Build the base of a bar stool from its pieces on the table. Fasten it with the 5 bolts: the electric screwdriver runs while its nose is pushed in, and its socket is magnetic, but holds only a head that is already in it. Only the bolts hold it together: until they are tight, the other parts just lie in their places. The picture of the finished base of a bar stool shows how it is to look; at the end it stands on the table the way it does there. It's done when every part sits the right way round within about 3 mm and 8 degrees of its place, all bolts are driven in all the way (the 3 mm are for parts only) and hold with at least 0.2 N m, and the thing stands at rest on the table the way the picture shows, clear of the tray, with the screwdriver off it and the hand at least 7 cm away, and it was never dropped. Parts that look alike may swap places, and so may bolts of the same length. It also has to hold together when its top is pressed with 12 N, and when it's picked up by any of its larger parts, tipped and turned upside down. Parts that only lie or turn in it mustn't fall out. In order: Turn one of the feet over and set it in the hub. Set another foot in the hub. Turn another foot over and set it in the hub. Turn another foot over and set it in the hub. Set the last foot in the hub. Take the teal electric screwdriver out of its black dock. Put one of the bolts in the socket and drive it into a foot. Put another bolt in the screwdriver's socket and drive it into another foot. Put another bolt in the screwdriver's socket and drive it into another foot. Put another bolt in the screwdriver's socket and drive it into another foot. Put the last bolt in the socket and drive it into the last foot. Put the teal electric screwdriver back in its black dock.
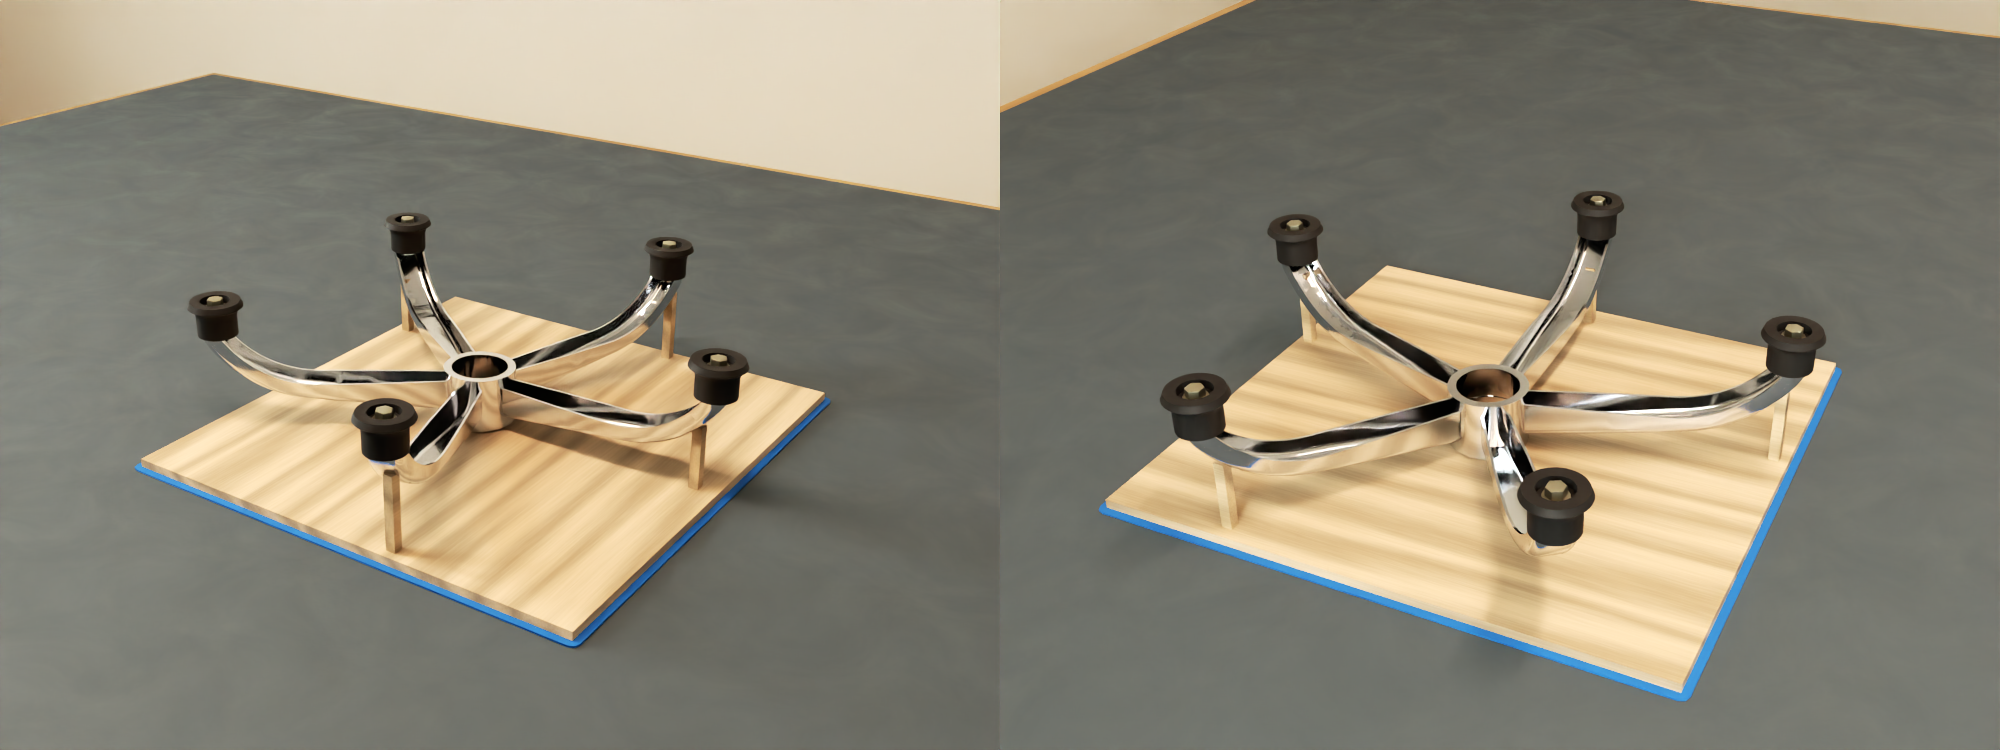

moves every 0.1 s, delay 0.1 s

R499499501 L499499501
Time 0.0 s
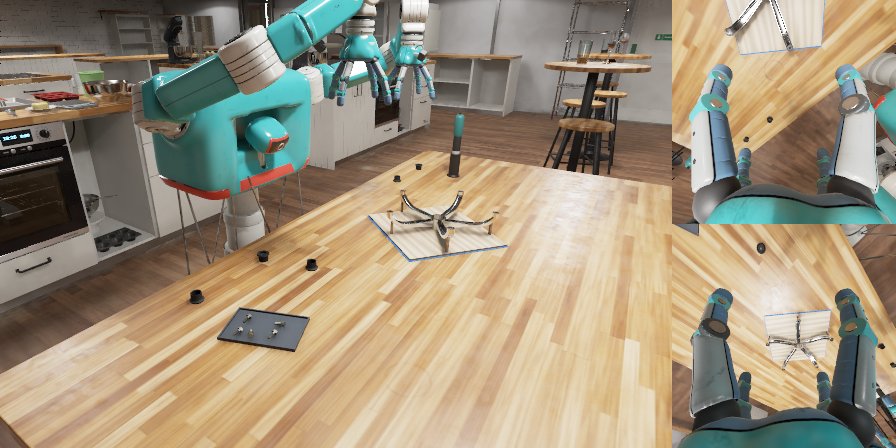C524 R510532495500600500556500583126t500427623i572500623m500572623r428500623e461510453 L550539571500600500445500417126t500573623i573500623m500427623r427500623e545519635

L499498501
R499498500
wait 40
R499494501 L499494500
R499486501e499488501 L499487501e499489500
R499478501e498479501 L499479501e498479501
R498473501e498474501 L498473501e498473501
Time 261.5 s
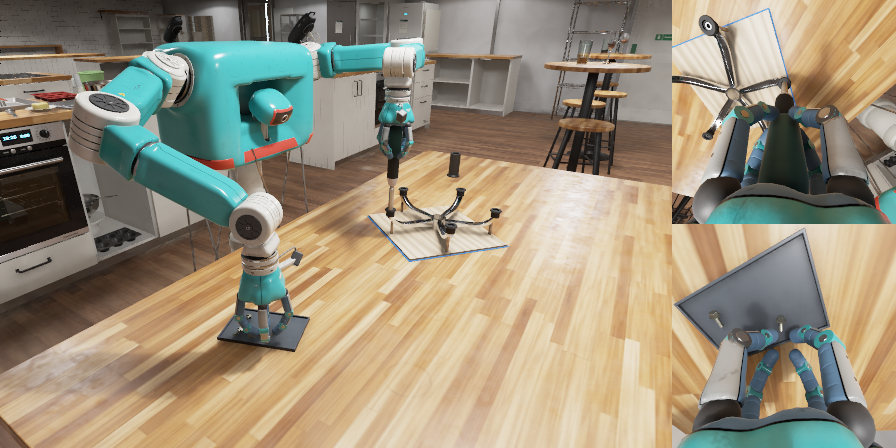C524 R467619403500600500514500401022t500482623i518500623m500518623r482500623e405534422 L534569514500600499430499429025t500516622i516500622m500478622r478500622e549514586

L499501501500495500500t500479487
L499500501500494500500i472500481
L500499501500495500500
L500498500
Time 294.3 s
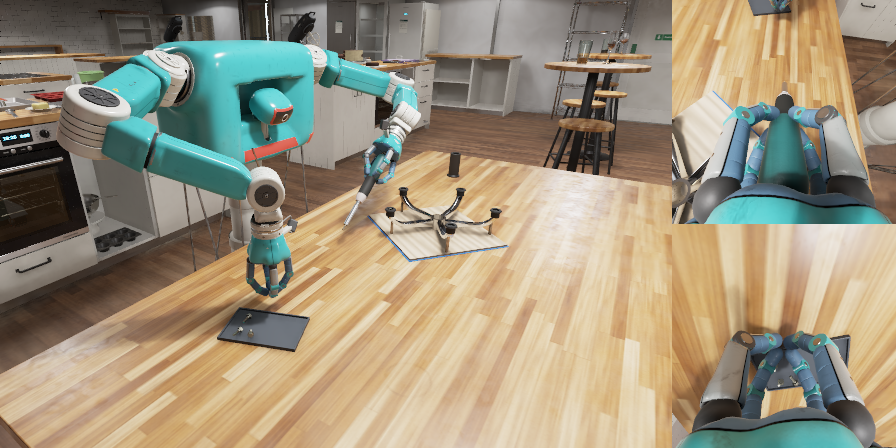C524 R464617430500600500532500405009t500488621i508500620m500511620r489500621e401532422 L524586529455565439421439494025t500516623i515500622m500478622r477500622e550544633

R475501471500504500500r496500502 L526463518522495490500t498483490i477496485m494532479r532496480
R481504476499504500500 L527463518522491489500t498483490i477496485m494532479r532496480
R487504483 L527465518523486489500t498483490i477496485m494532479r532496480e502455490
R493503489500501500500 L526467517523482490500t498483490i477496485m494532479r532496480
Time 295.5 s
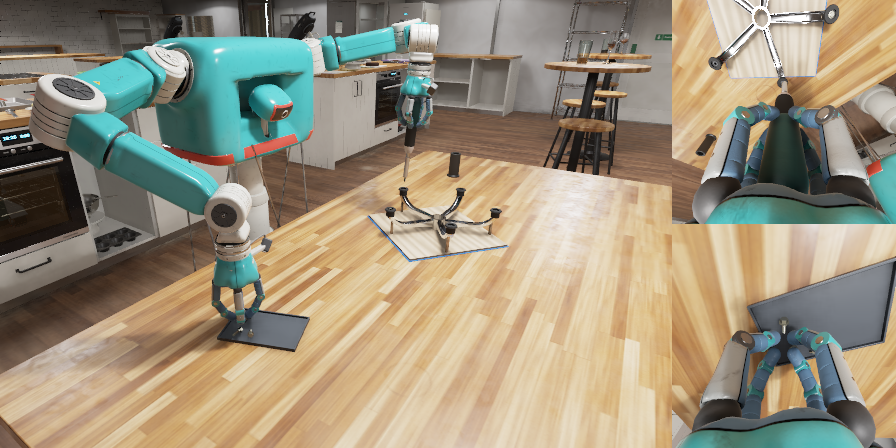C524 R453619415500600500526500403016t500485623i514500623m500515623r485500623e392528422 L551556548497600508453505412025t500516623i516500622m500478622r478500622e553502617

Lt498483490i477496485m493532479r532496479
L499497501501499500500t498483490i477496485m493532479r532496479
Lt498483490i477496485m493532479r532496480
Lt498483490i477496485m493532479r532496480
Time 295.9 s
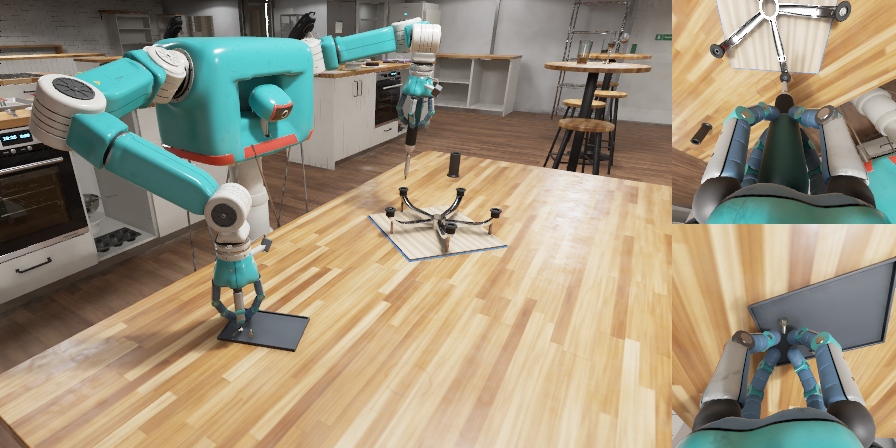C524 R453619415500600500526500403016t500485623i514500623m500515623r485500623e392528422 L552556548496599511458509410025t500516623i516500622m500478622r478500622e553501615

Lt498483490i477496485m493532479r532496480
Lt498483490i477496485m493532479r532496480
Lt498483490i477496485m493532479r532496480
Lt498483490i477496485m493532479r532496480
Lt498483490i477496485m493532479r532496480
Lt498483490i477496485m493532479r532496480
Lt498483490i477496485m493532479r532496480
Lt498483490i477496485m493532479r532496480
Lt498483490i477496485m493532479r532496480
L499498500t498483490i477496485m493532479r532496480
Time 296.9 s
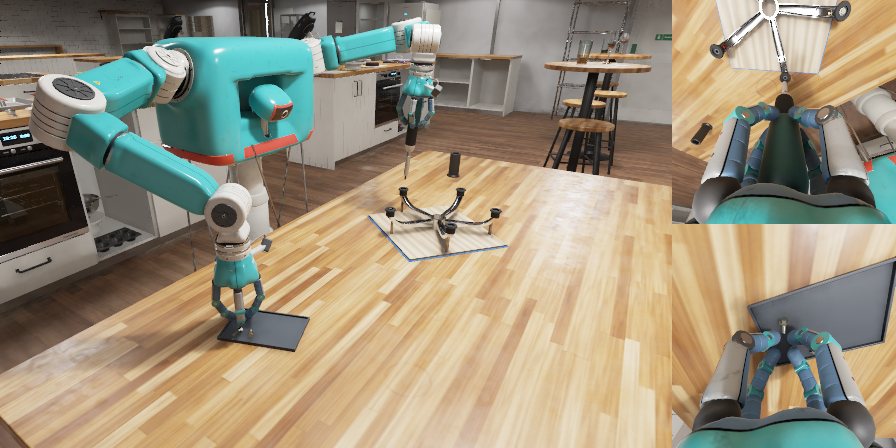C524 R453619415500600500526500403016t500485623i514500623m500515623r485500623e392528422 L552556548496599511458509410025t500516623i516500622m500478622r478500622e553501615

L499499500t498483490i477496485m493532479r532496480
L498500501t498483490i477496485m493532479r532496480
L498502501t498483490i477496485m493532479r532496480
L498503501t498483490i477496485m493532479r532496480
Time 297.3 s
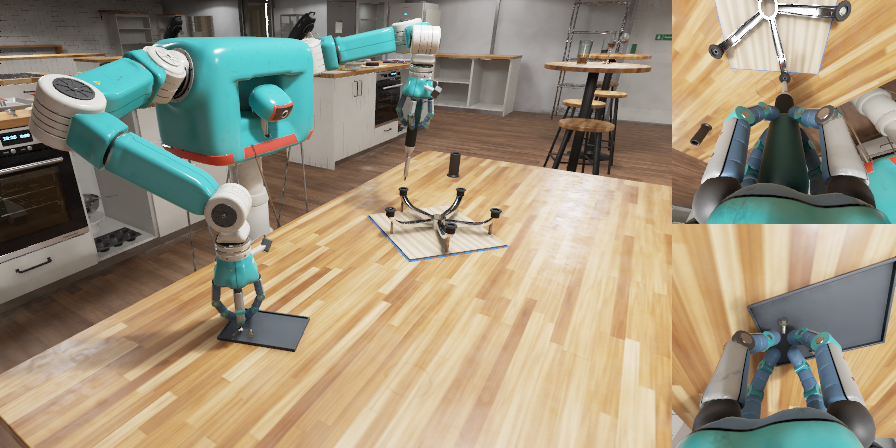C524 R453619415500600500526500403016t500485623i514500623m500515623r485500623e392528422 L551557548496599511458509410025t500516623i516500622m500478622r478500622e553501615

L498502500t498483490i477496485m493532479r532496480
L498502500t498483490i477496485m493532479r532496480
L498503501t498483490i477496485m493532479r532496480
L498503501t498483490i477496485m493532479r532496480
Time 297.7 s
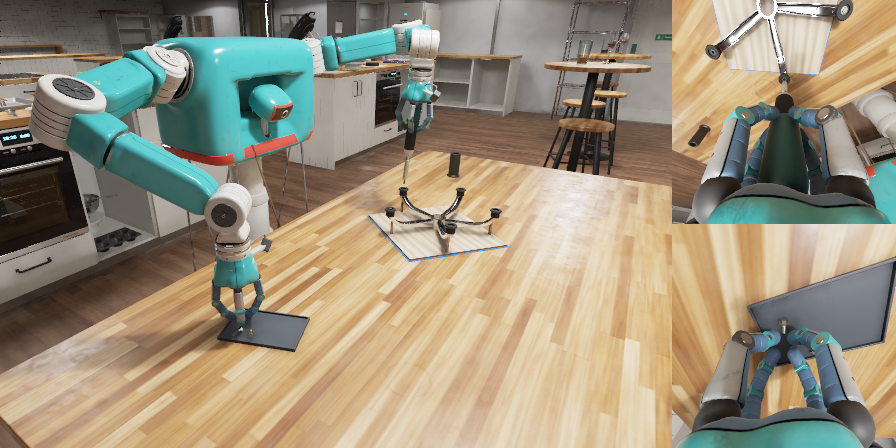C524 R453619415500600500526500403016t500485623i514500623m500515623r485500623e392528422 L551560548496599511458509410025t500516623i516500622m500478622r478500622e553503615

L498502501t498483490i477496485m493532479r532496480
L499502501t498483490i477496485m493532479r532496480
L499502501t498483490i477496485m493532479r532496480
L499502501t498483490i477496485m493532479r532496480
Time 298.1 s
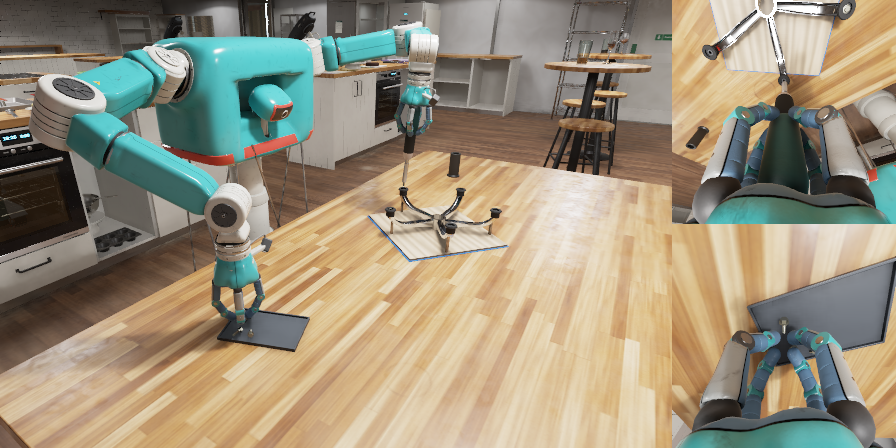C524 R453619415500600500526500403016t500485623i514500623m500515623r485500623e392528422 L551562549496599511458509410025t500516623i516500622m500478622r478500622e553504615

L499502502t498483490i477496485m493532479r532496480
L499502501t498483490i477496485m493532479r532496480
L499502501t498483490i477496485m493532479r532496480
L499501501t498483490i477496485m493532479r532496480
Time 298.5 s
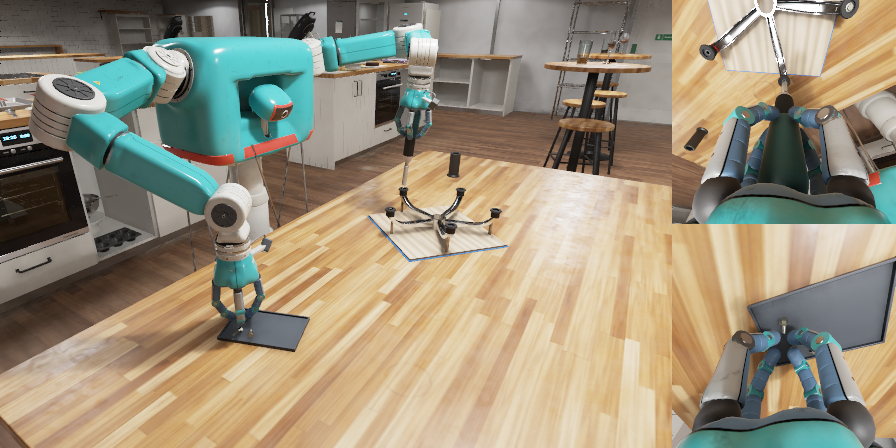C524 R453619415500600500526500403016t500485623i514500623m500515623r485500623e392528422 L551564549496599511458509410025t500516623i516500622m500478622r478500622e554505615

L499497500t498483490i477496485m493532478r532496479
Lt498483490i477496485m493532478r532496479
Lt498483490i477496485m493532479r532496480
L499497501t498483490i477496485m493532479r532496480
Lt498483490i477496485m493532479r532496480
Lt498483490i477496485m493532479r532496480
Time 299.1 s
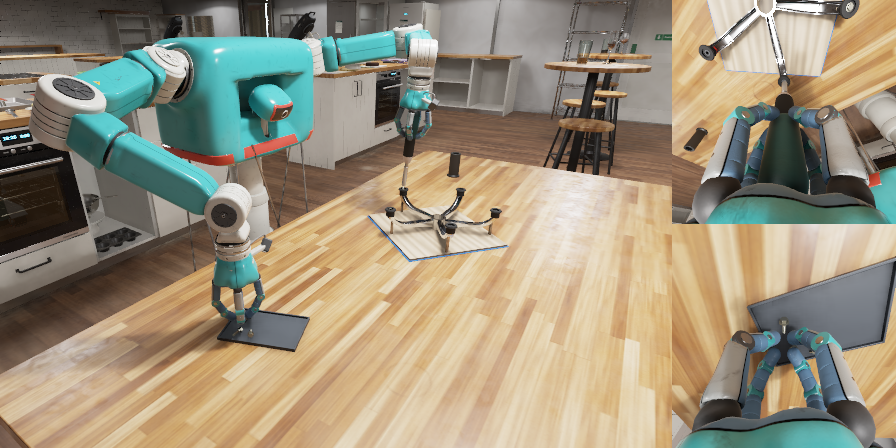C524 R453619415500600500526500403016t500485623i514500623m500515623r485500623e392528422 L551564549496599511458509410025t500516623i516500622m500478622r478500622e554505615

Lt498483490i477496485m493532479r532496480
Lt498483490i477496485m493532479r532496480
Lt498483490i477496485m493532479r532496480
Lt498483490i477496485m493532479r532496480
Lt498483490i477496485m493532479r532496480
Lt498483490i477496485m493532479r532496480
L500498500t498483490i477496485m493532479r532496480
Lt498483490i477496485m493532479r532496480
L500499500t498483490i477496485m493532479r532496480
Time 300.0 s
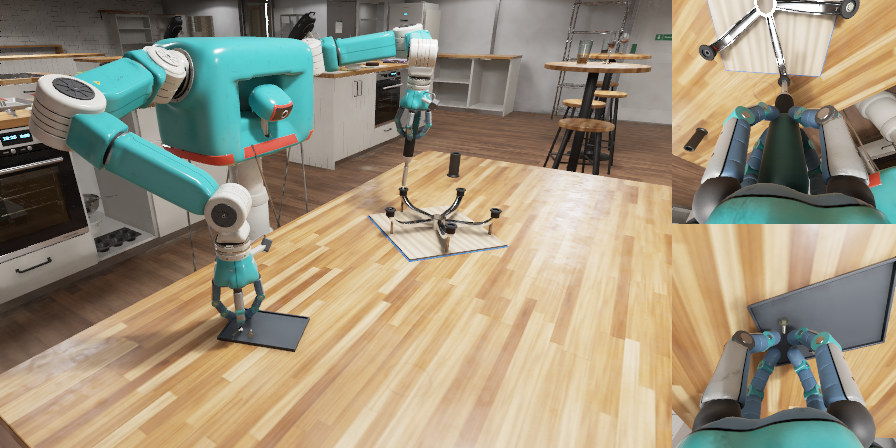C524 R453619415500600500526500403016t500485623i514500623m500515623r485500623e392528422 L551564549496599511458509410025t500516623i516500622m500478622r478500622e554505615

Lt498483490i477496485m493532479r532496480
L501498500t498483491i477495486m493532479r532496480
Lt498483491i477495486m493532479r532496480
L501498500t498483490i478495485m493532478r532496480
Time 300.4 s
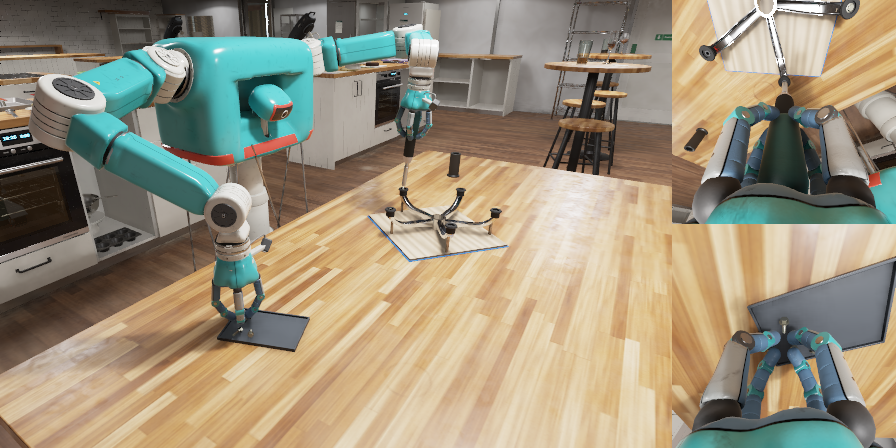C524 R453619415500600500526500403016t500485623i514500623m500515623r485500623e392528422 L551564549496599512458509410025t500516623i515500622m500478622r477500622e554505615

Lt498483490i478495485m493533478r532496480
L501498500t498483490i477495485m493532478r532496479
L500497501499500499500t498483490i478495485m493532479r532496480
L498497504498500498500t498483490i478495486m493532479r532496480
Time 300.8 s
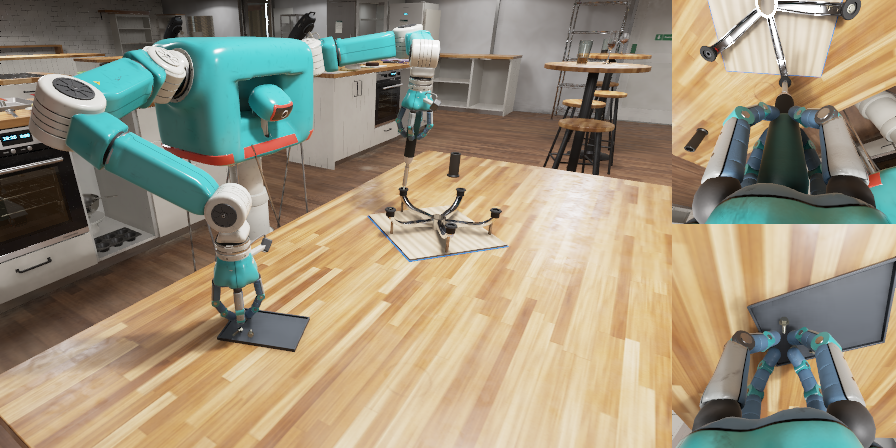C524 R453619415500600500526500403016t500485623i514500623m500515623r485500623e392528422 L552565549496599512458509410025t500516623i516500622m500478622r477500622e554506615

L496497507496500498500t498483490i478495486m493532479r532496480
L496497509495500498500t498483490i478495485m493532478r532496480
L496497509494500497500t498483490i478495486m493532479r532496480
L496497508494500497500t498483490i478495486m493532479r532496480
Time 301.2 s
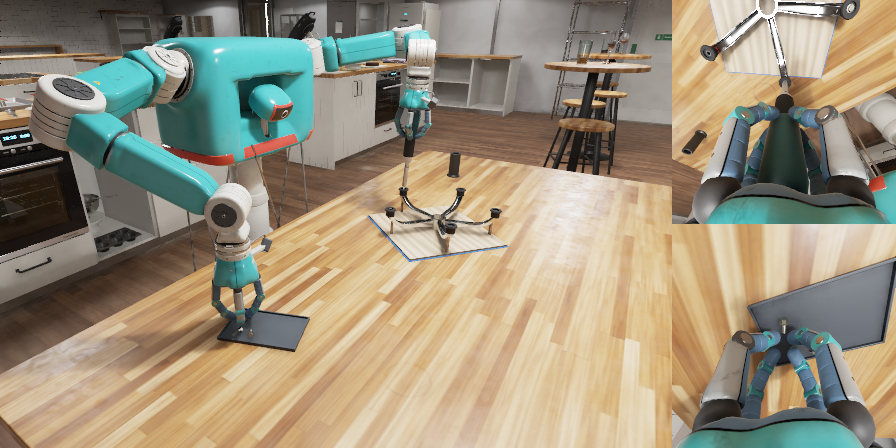C524 R453619415500600500526500403016t500485623i514500623m500515623r485500623e392528422 L551565551498600507458505409025t500516623i516500622m500478622r478500622e553505619

L496497507495500498500t498483490i478495486m493532479r532496480
L497498506496500498500t498483490i478495486m493532479r532496480
L498499505497500499500t498483490i478495486m492532479r532496480
Lt498483490i478495486m493532479r532496480
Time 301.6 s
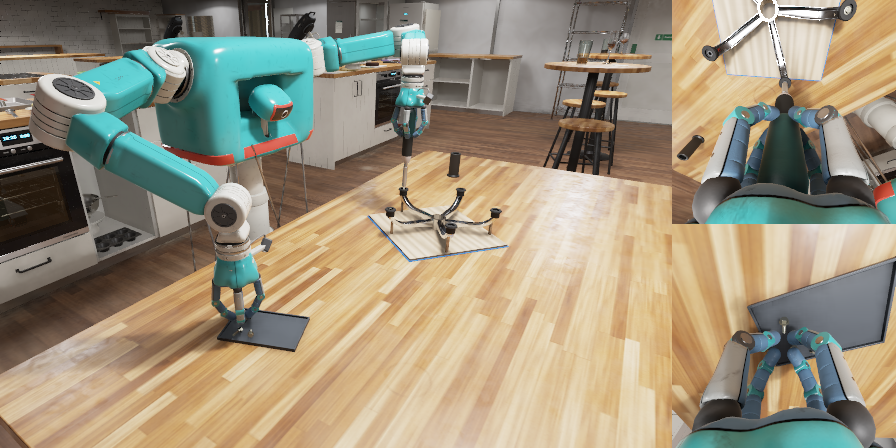C524 R453619415500600500526500403016t500485623i514500623m500515623r485500623e392528422 L549565554501600499458500409025t500516623i516500622m500478622r477500622e553505626

L499498500499500499500t498483490i478495486m492532479r532496480
Lt498483490i478495486m492532479r532496480
Lt498483490i478495486m492532479r532496480
Lt498483490i478495486m492532479r532496480
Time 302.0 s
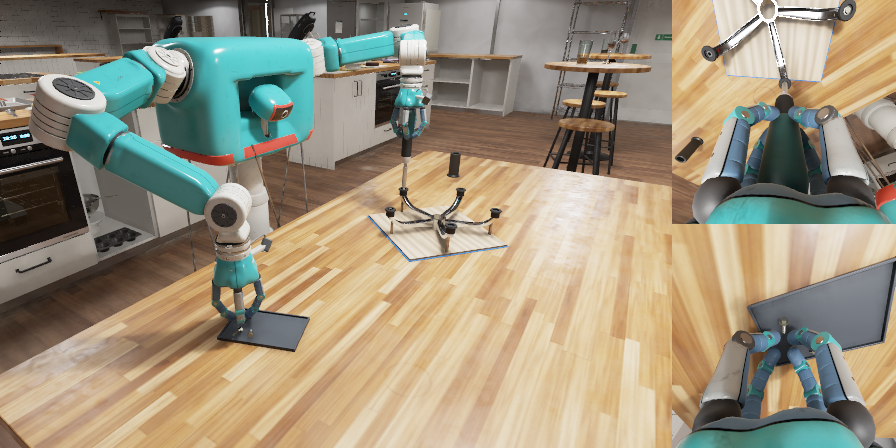C524 R453619415500600500526500403016t500485623i514500623m500515623r485500623e392528422 L549565554501600498458499409025t500516623i516500622m500478622r477500622e553505627

Lt498483490i478495486m492532479r532496480
Lt498483490i478495486m492532479r532496480
Lt498483490i478495486m492532479r532496480
Lt498483490i478495486m492532479r532496480e503529502
L500498501t498483490i478495486m492532479r532496480
L500501502t498483490i478495486m492532479r532496480
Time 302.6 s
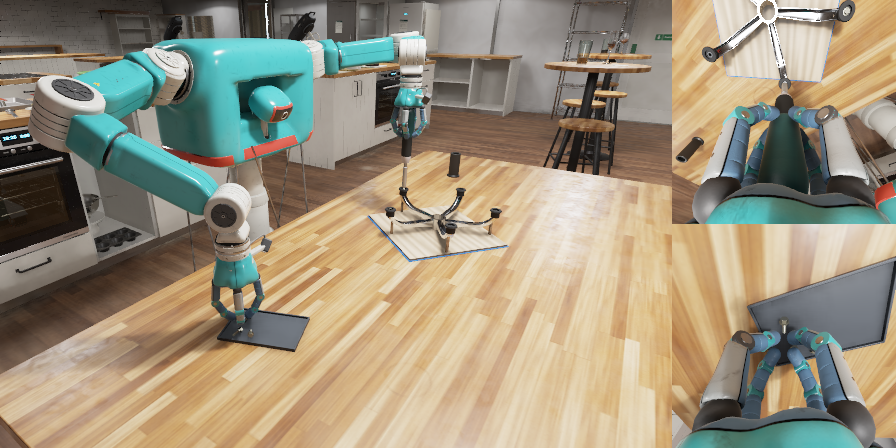C524 R453620415500600500526500403016t500485623i514500623m500515623r485500623e392529422 L549566554501600498458499409025t500516623i516500622m500478622r478500622e553510627

L499500500t498483490i478495486m492532479r531496480
L499504500t498483490i478495486m492532479r532496480
L500506500t498483490i478495486m492532479r532496480
Lt498483490i478495486m492532479r532496480
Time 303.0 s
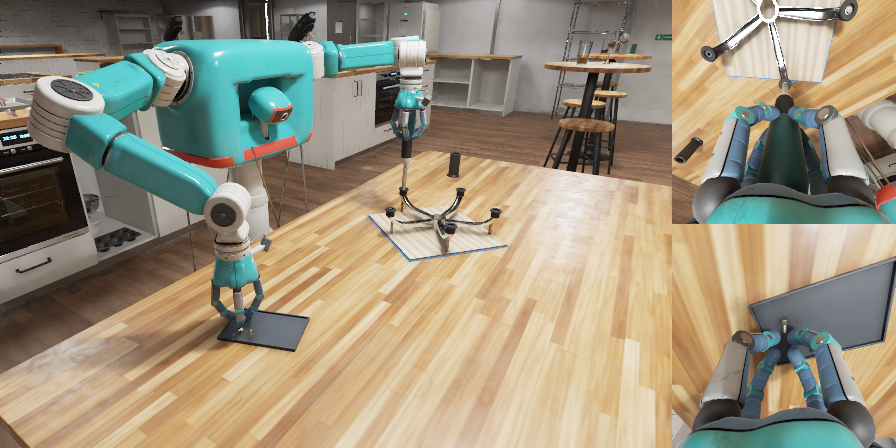C524 R453619415500600500526500403016t500485623i514500623m500515623r485500623e391529422 L549567554502600498459499409025t500516623i515500622m500478622r477500622e553513628

R500499500 Lt498483490i478495486m492532478r532496480
L499503501t498483490i478495486m492533478r532496480
L499504501t498483490i478495486m492532479r532496480
Lt498483490i478495486m492532479r532496479
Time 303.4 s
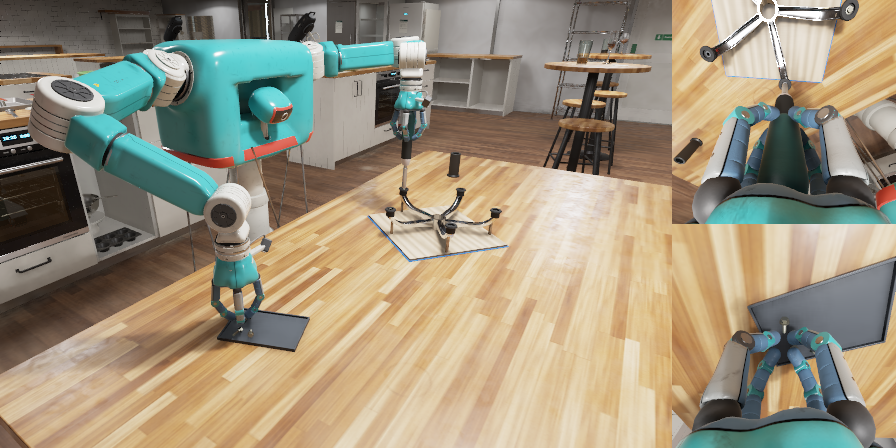C524 R453619415500600500526500403016t500485623i514500623m500515623r485500623e391529422 L549567554502600498459499409025t500516623i515500622m500478622r478500622e553514627

L500503500t498483490i478495486m492532479r532496480
Lt498483490i478495486m492532479r531496480
L500504501t498484490i478495486m492532479r531495480
Lt498484490i478495486m492532479r532495480
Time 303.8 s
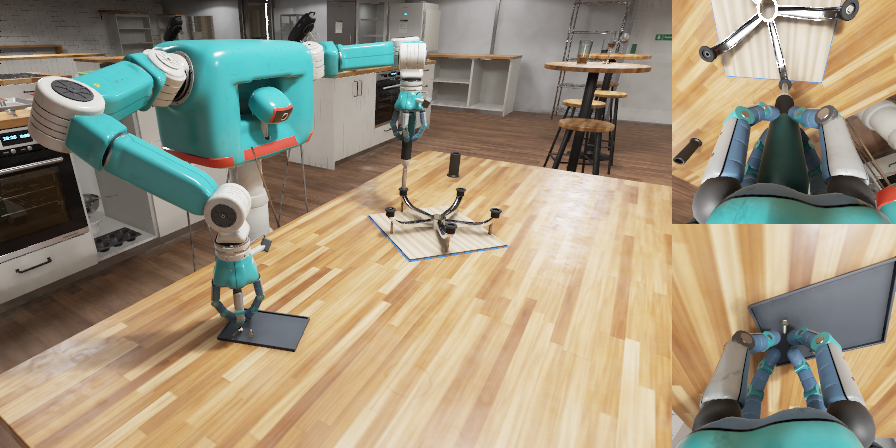C524 R453619415500600500526500403016t500485623i514500623m500515623r485500623e391529422 L549567554502600498459499409025t500516623i515500622m500478622r477500622e553514627

Lt498484490i478495486m492532479r532495480
L499504502t498484491i478495487m492532479r531495481
Lt498484491i478495487m492532479r531495481
Lt498484491i478495487m492532479r532495480
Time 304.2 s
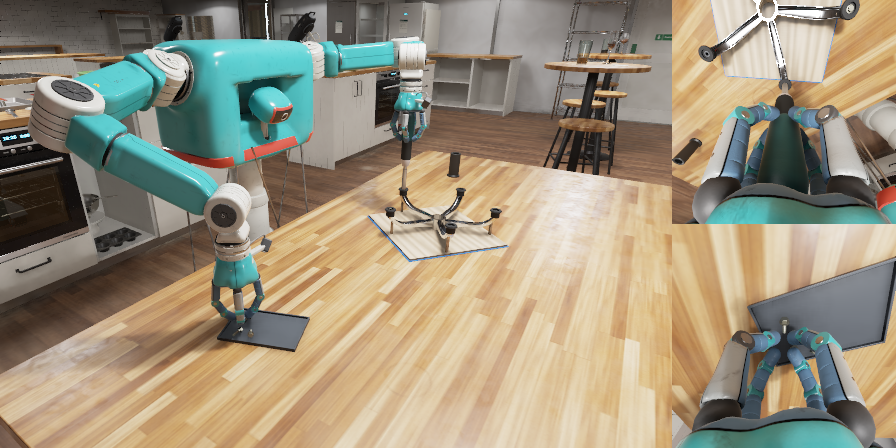C524 R453619415500600500526500403016t500485623i514500623m500515623r485500623e391529422 L549568554502600498459499409025t500516622i515500622m500478622r478500622e553514628

Lt498484491i478495487m492532479r532495480
Lt498484491i478495486m492532479r532495480
L499504501t498484491i478495486m492532479r531495480
Lt498484490i478495486m492532478r531495480
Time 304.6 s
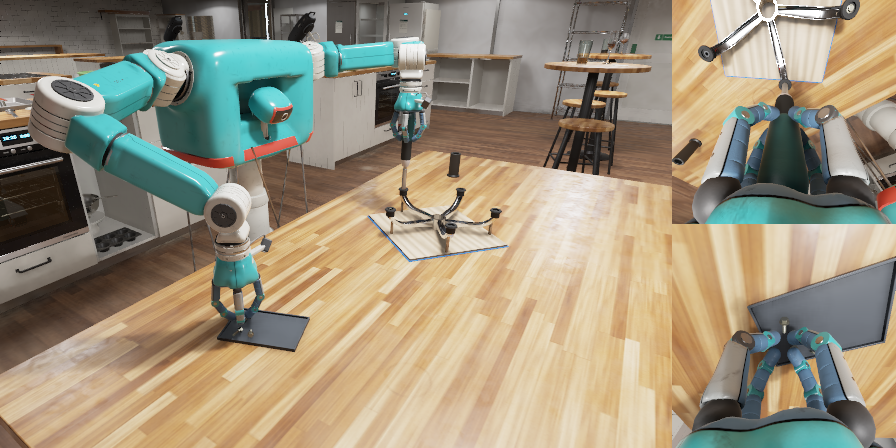C524 R453619415500600500526500403016t500485623i514500623m500515623r485500623e391529422 L549568554502600498459499409025t500516622i515500622m500478622r478500622e553514628

Lt498484491i478495486m492532479r532495480
L500504501t498484491i478495486m492532479r532495480
Lt498484491i478495486m492532479r532495480
Lt498484491i478495486m492532479r532495480
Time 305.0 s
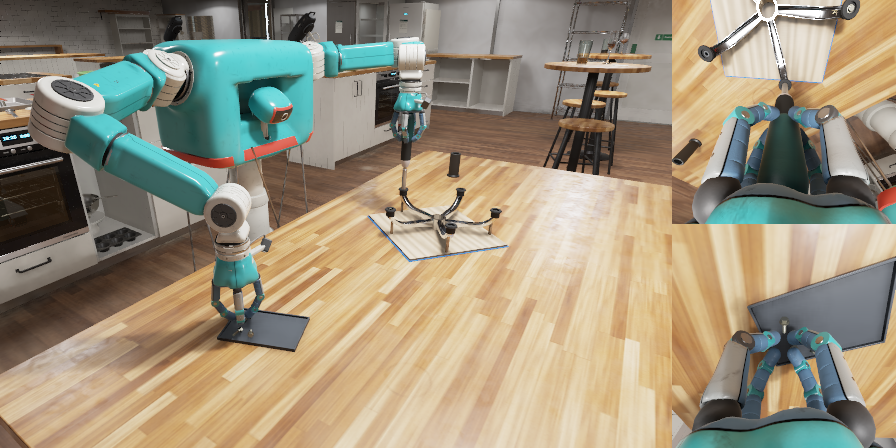C524 R453619415500600500526500403016t500485623i514500623m500515623r485500623e391529422 L549568554502600498459499409025t500516622i515500622m500478622r478500622e553514628

L500504501t498484491i478495486m492532479r532495480
Lt498484491i478495486m492532479r531495480
L499504501t498484491i478495486m492532479r531495480
Lt498484491i478495486m492532479r532495480
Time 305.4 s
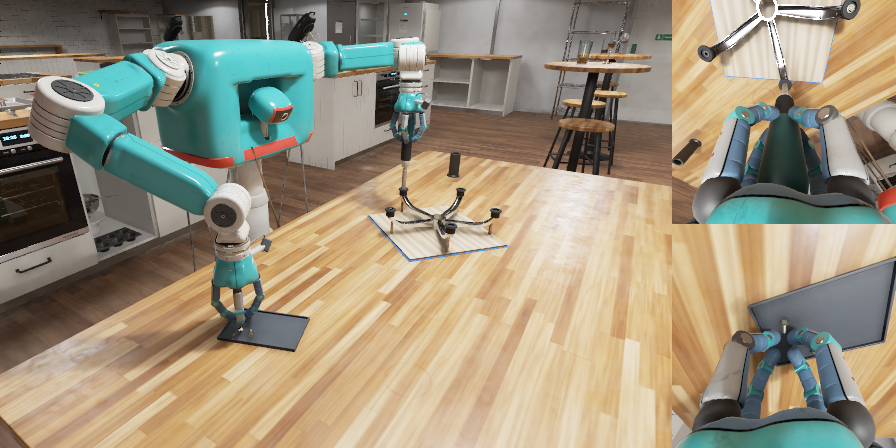C524 R453619415500600500526500403016t500485623i514500623m500515623r485500623e391529422 L549568554502600498459499409025t500516622i515500622m500478622r478500622e553514628

Lt498484491i478495486m492532479r532495480
L500504501t498484491i478495486m492532479r532495480
Lt498484491i478495486m492532479r532495480
L500504501t498484491i479495486m492532479r532495480
